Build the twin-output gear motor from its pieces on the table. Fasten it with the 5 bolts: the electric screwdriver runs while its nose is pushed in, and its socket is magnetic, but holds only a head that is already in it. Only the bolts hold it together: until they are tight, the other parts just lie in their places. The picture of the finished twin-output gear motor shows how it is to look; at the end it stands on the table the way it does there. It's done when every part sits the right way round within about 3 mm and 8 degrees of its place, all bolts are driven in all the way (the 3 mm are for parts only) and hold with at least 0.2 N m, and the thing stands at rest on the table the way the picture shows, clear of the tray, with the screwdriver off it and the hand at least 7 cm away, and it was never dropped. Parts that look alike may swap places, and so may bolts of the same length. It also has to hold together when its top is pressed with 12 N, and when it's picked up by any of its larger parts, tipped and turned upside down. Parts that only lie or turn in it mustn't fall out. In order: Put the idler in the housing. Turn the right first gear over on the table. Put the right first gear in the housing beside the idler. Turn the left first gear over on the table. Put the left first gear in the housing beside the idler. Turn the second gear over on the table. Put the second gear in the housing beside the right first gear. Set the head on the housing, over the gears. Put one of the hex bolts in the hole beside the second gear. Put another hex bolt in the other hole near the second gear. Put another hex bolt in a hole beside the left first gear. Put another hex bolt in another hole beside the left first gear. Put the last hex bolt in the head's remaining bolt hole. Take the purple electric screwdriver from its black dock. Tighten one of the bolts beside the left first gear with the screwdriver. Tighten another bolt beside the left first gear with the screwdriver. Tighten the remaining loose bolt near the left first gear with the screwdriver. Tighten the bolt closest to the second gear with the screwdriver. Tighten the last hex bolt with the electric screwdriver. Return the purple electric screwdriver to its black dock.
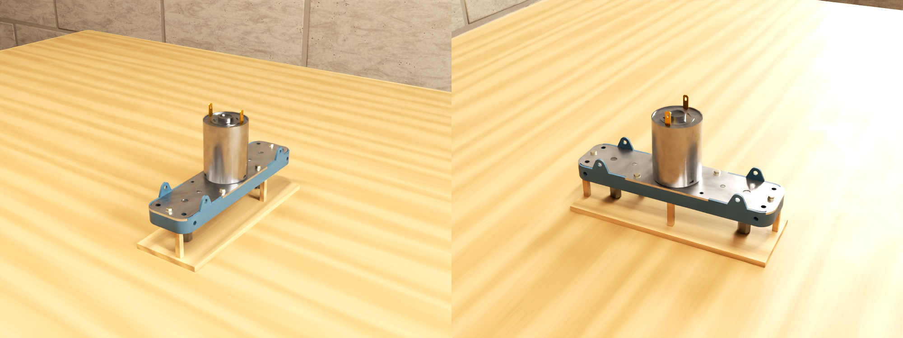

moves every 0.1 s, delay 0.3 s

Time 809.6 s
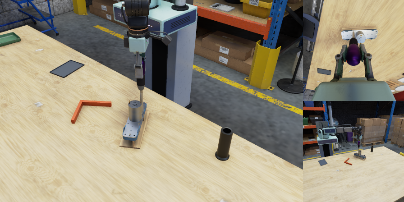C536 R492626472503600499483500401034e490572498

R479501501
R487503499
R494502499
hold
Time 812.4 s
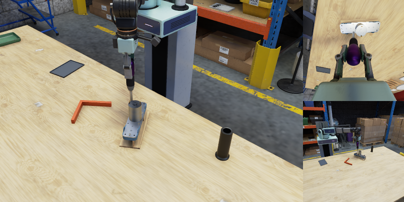C536 R483627474502600499482500402034e483574499

R500504501
R500505500
hold
hold
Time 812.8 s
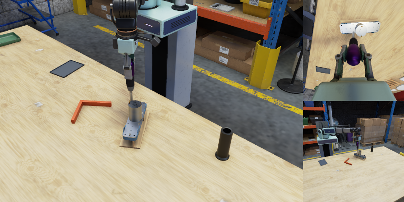C536 R483628474502600499482500402034e483574499

hold
R500505501
hold
hold
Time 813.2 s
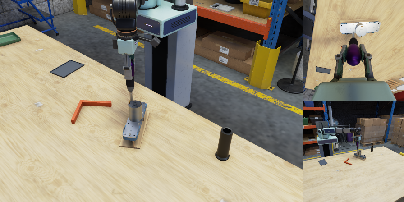C536 R483628474502600499482500402034e483574499

R500505500
hold
hold
hold
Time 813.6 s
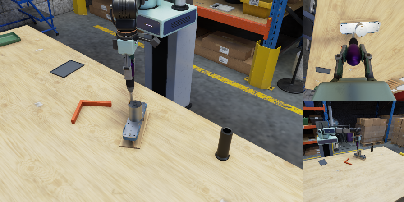C536 R483628474502600499482499402034e483574499

R500505500
hold
hold
R500505501
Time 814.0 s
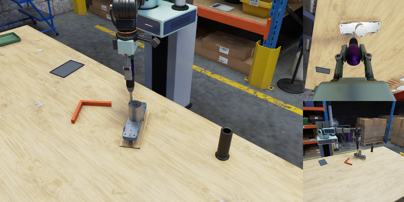C536 R483628474502600499482500402034e483575499

hold
hold
R501505500
hold
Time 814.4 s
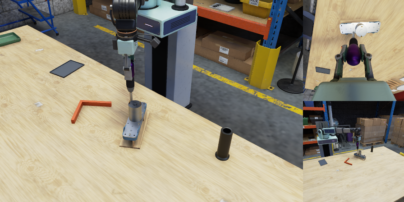C536 R483629474502600499482500402034e483575499

R500506500
hold
R500505500
hold
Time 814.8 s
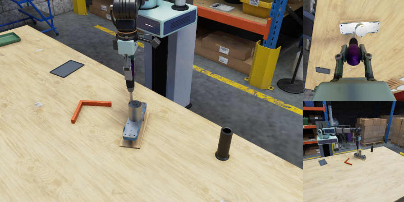C536 R483629474502600499482500402034e483575499

hold
hold
R500505501
hold
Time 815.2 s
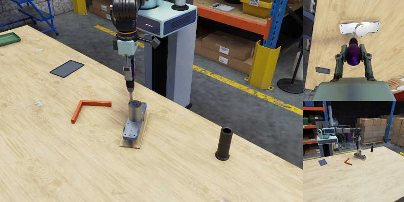C536 R483629474502600499482500402034e483575499

hold
R500505500
hold
hold
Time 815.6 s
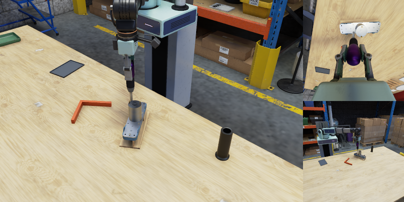C536 R483629474502600499483500401034e483575499

hold
hold
hold
hold
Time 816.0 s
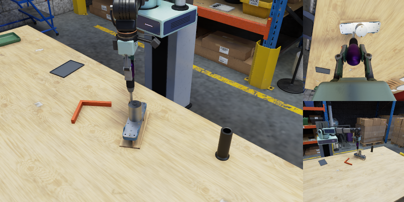C536 R483629474502600499482500402034e483575499

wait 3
R500503501
R500500501
R500497501
R500495500
R500494500
R500493500
R500493501
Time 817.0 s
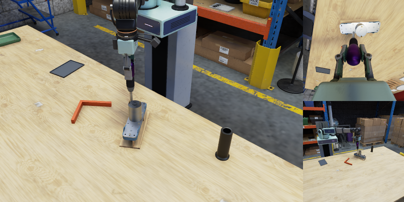C536 R483628474502600499482500402034e483574499

hold
hold
hold
hold
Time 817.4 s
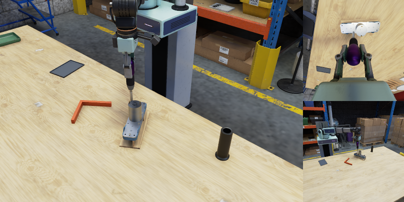C536 R483626474502600500482500402034e483573499

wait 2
R500498501
R501496501
R503494506499500500500
R507493512
R511494521
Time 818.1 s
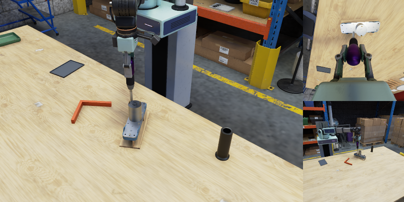C536 R483626474502600500482500402034e483573499

R514496527
R515499530
R514501528
R511502522
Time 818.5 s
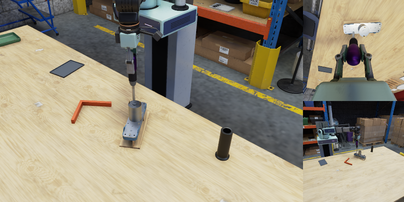C536 R485624479502600499482499402034e484571503

R507503513
R503503506
hold
R500500501
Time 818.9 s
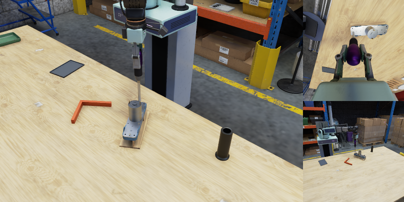C536 R490625488502600499482499402034e489572513

hold
hold
hold
hold
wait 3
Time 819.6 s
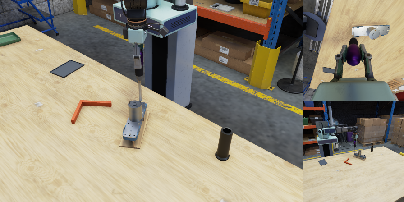C536 R490625488502600499482499402034e489572514

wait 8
R500501500
R499503500
R499505500
R499506500
R500506500
R500506500
hold
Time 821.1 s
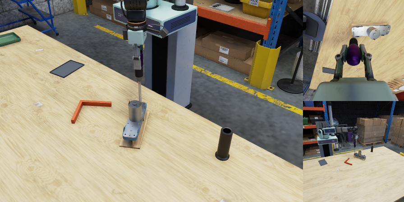C536 R490626488502600499482500402034e489573514

hold
hold
R500504500
hold
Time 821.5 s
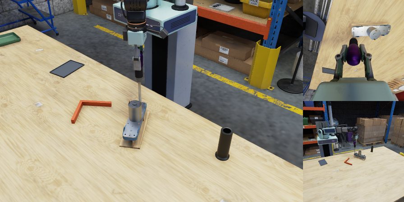C536 R490627488502600499482499402034e489574514

R500504500
hold
hold
R500504499
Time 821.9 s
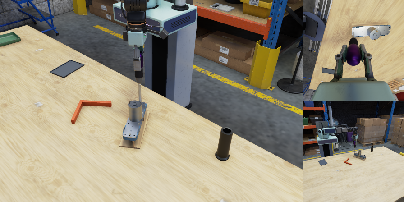C536 R490628488502600499482499402034e489574514

hold
R500504500
R500504500
hold
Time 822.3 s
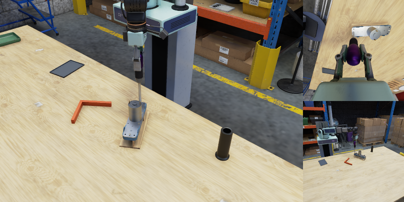C536 R490628488502600499482499402034e489574514

R500504500
R500505500
hold
hold
